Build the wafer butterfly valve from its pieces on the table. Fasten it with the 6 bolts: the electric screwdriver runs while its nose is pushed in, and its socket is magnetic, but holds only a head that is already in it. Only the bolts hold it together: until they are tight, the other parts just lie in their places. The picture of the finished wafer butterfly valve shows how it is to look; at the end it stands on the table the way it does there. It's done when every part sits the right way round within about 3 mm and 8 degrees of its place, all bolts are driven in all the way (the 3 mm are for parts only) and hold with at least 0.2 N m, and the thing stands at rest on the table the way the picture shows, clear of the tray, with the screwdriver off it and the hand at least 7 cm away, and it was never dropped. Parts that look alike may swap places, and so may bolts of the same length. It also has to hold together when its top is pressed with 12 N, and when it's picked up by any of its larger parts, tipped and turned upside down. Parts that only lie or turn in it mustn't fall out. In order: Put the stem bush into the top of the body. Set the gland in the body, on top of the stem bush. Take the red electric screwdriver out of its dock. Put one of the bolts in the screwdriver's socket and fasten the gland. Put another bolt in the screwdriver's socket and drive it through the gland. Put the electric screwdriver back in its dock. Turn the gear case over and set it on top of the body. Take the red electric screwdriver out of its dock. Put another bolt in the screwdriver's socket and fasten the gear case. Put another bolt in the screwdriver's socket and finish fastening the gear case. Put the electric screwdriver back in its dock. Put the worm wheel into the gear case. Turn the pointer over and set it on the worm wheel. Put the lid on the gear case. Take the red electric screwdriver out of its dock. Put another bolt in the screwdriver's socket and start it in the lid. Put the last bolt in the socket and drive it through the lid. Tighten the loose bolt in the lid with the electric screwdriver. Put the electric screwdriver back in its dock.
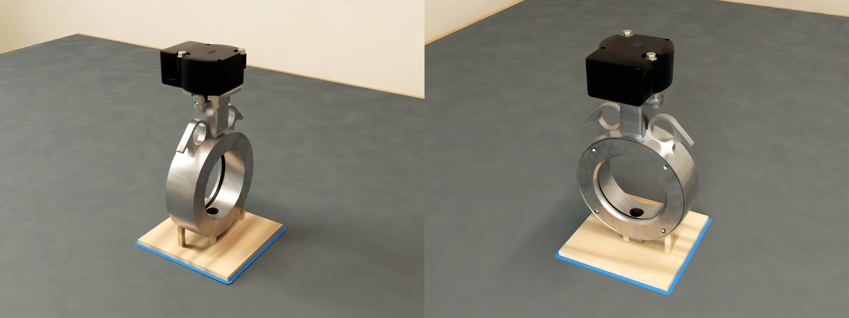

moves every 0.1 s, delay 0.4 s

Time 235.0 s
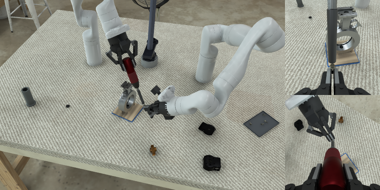C544 R487663461533591474411521459034e423572547 L507708446437560549562500579003e610620449

L500498500
L500499501
L500499502
L499500502
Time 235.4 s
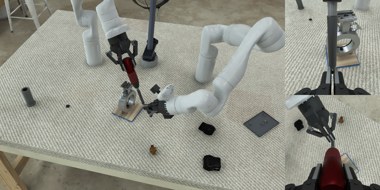C544 R487663461533591474411521459034e423572547 L506707446436559549562501579003e610620449

L498500500
L498499499
R501500500499501499500 L499499498
R501500500501505498500 L500498498
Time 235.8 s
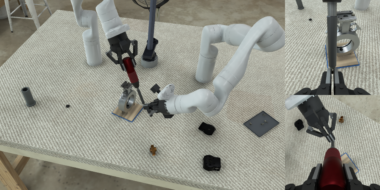C544 R487663461533591474411521459034e422572547 L506707446436560549562501579003e610619450

R501500500504510496500 L501498500
R500500500506516495500 L501498501
R500500500507521494500 L501499502
R500500500508524493500
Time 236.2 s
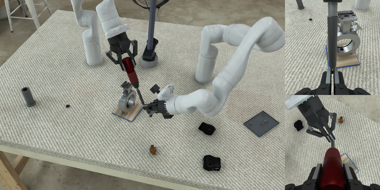C544 R487663461533590473410522462034e423571548 L506707446437560549562501578003e610620449

R500500499509525493500 L499499502
R500501499509526492500 L498499501
R500500500509526493500 L497499500
R500500500508526493500 L498499499
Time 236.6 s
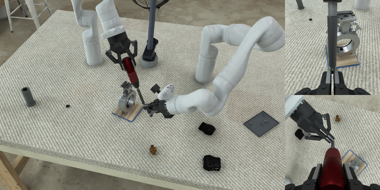C544 R487663461533590473406532492034e424571548 L506707446437560549562501579003e610619450

R501500500508525492500 L500498499
R500500499509525492500
R501499500509524493500 L501499500
R500499501508524493500
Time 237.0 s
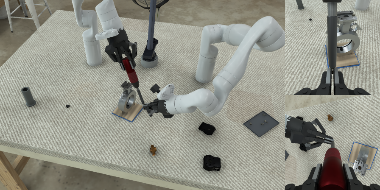C544 R487663462532591472414540533034e426571550 L506707446437560549562501578003e610619449

R500500500507522493500
R500499499503509497500 L499500500
R501499499498494502500 L499500501
R500499500495485504500
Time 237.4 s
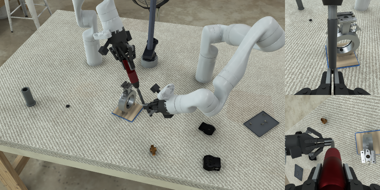C544 R487663462532591472438542566034e428571551 L506707446437559549562501579003e610619450

R500499500494483504500
R500499500495489502500
hold
R501499500499499500500 L500500500
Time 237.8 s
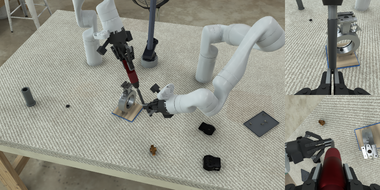C544 R488663462532591473436542565034e428571550 L506707446437559549562501579003e610619450

hold
hold
hold
hold
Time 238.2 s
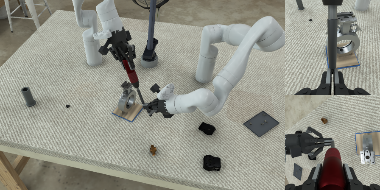C544 R487663462532591473429542556034e428571550 L506707446436559549562501579003e610619450

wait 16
L500500500500500500514
L500500500500500500509
hold
R499499500
hold
hold
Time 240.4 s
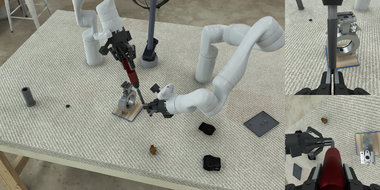C544 R488663462532591473429542556034e428571550 L506707446437559549562501579016e610619450

hold
hold
hold
hold
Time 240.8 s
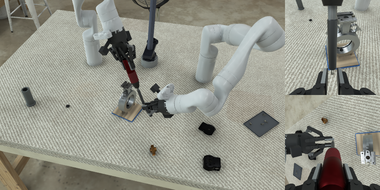C544 R487664462532590472429543556034e428571550 L506707446437559549562501579015e610619450

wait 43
R500498500
L501500499
R498495501 L503500497
R497491503 L506500495
R494483505501500501500 L513501490500500499500
R493478508503500503500 L521502485499499496500
R492476509505500507500 L527504481498498493500
R493478511508500510500e503503485 L528504480498497491540
R493481510510500512500 L530506479497496489540
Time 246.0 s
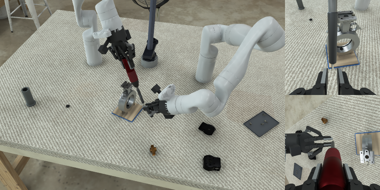C544 R487661463532591473429542556034e427570552 L508707445437560549562501579015e611620450

R494484510510500512500 L532507478496495487540
R495487511510500512500 L534509477496495485537
R495493510510500512500 L539510474495494484500
R496500508509500510500 L541510473494493483500
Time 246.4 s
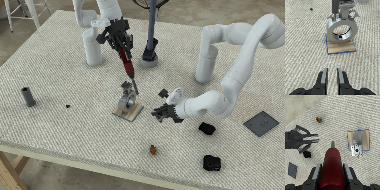C544 R483651467521596481425528560034e429571548 L519708437441567545559496581016e612615453

R498507505505500506500 L541510473493493484500
R499509502502500503500 L537509474494493485500
R500506500 L540510472493492484500
R500503500 L542510471492492484500
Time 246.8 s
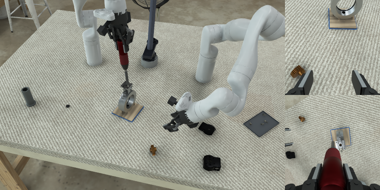C544 R481647471504600495422506562034e435575537 L535712426454581536550490586062e609609457

R500500500 L543511472492492484500
L542510472491491484500
L539509474491492486500
L537509476492492487500
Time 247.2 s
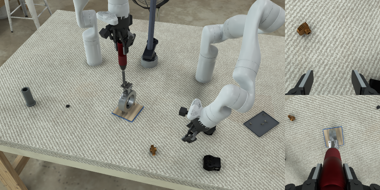C544 R480650472500600498422501562034e436576536 L552717414471593523537488592062e606605459

L532511479492493489500
L524513483493495491500
L516514489496497494500
L506513495498499497500
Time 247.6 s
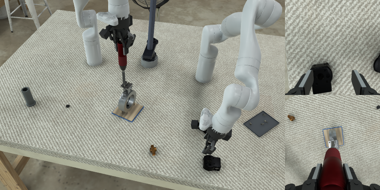C544 R480650472500600498422501562034e436576536 L571721403489599510523493597062e601603460

L502508498
L500504500
hold
hold
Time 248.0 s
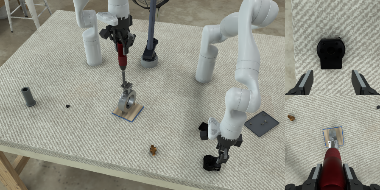C544 R480650472500600498422501562034e436576536 L580726396500600502516498599062e599604459

hold
hold
hold
hold
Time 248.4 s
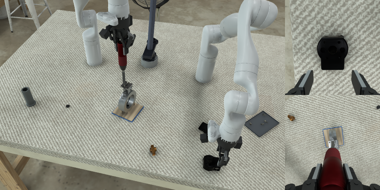C544 R480650472500600498422501562034e436576536 L580728396500600501516499599062e599604459

hold
hold
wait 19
R500500500
R500501500
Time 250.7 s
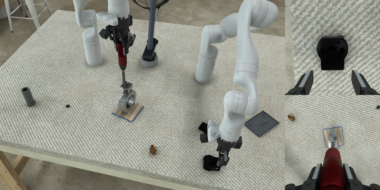C544 R480650472500600498422501562034e436576536 L580728396500600501516499599062e599604459

R500503500
R500504500
R499503500
R499502500
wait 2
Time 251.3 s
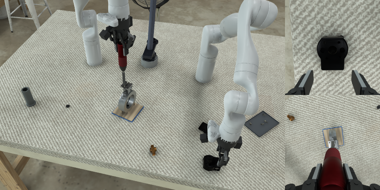C544 R480651472500600499422501562034e436576536 L580728396500600501516499599062e599604459

hold
hold
hold
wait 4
R500500500
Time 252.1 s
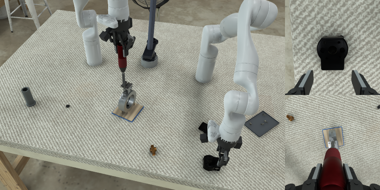C544 R480652472500600498422501562034e435575536 L580728396500600501516499599062e599604459

R501501500
R501502500
R500502500
R500502500
R500501500
R500501500
R500502500
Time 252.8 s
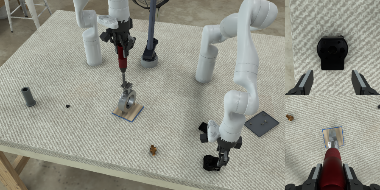C544 R480653472500600499422501562034e435576536 L580728396500600501516499599062e599604459

R500502500
R500502500
R500503500
R500504500
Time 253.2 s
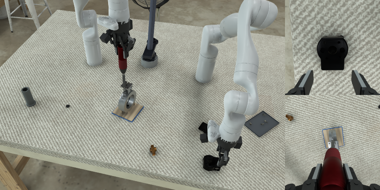C544 R480655472500600498422501562034e435576536 L580728396500600501516499599062e599604459

hold
hold
hold
hold
Re507499505
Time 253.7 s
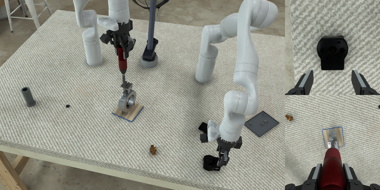C544 R480655472500600498422501562034e435576536 L580728396500600501516499599062e599604459

hold
hold
hold
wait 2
R500505500
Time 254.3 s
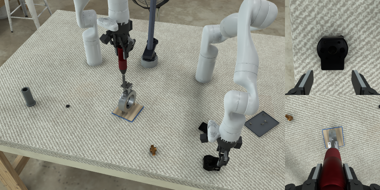C544 R480655472500600499422501562034e437575537 L580728396500600501516499599062e599604459

R500506500
hold
R500505500
hold
R500506500
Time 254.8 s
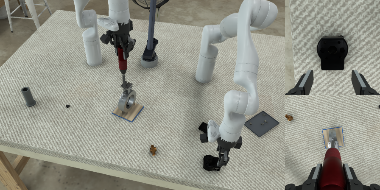C544 R480655472500600498422501562034e437575537 L580728396500600501516499599062e599604459

hold
hold
R500506499
hold
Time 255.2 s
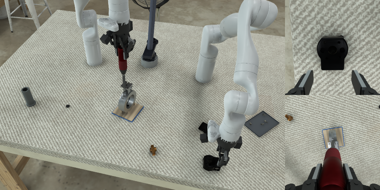C544 R480656472500600498422501562034e437575537 L580728396500600501516499599062e599604459

hold
R500506500
hold
hold
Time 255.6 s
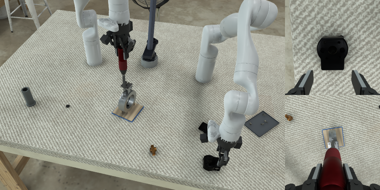C544 R480656472500600499422501562034e437575537 L580728396500600501516499599062e599604459

hold
R500506500
hold
hold
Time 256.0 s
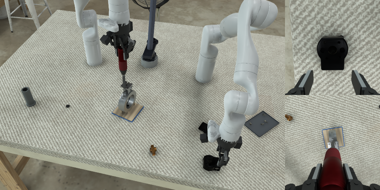C544 R480656472500600498422501562034e437575537 L580728396500600501516499599062e599604459

hold
R500506500
hold
hold
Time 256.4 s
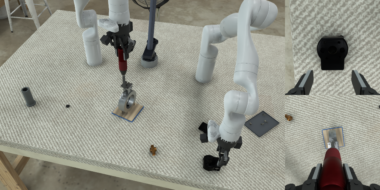C544 R480656472500600498422501562034e437575537 L580728396500600501516499599062e599604459

R500506500
hold
hold
R500506500
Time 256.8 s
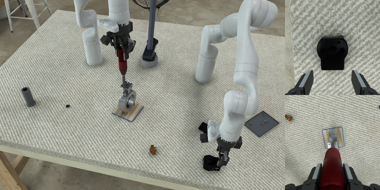C544 R480657472500600498422501562034e437575537 L580728396500600501516499599062e599604459

hold
R500507500
hold
hold
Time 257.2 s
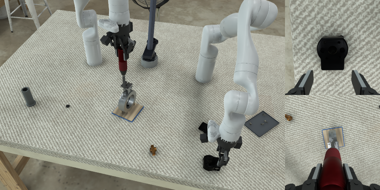C544 R481657472500600498422501562034e437575537 L580728396500600501516499599062e599604459

hold
hold
hold
hold
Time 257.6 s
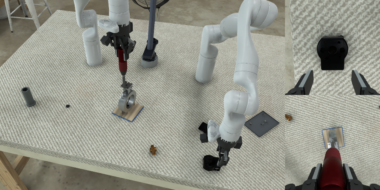C544 R481657472500600498421501562034e437575537 L580728396500600501516499599062e599604459

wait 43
R500506500
R500503500
R500498500
R500493500
R499489500
R495483501
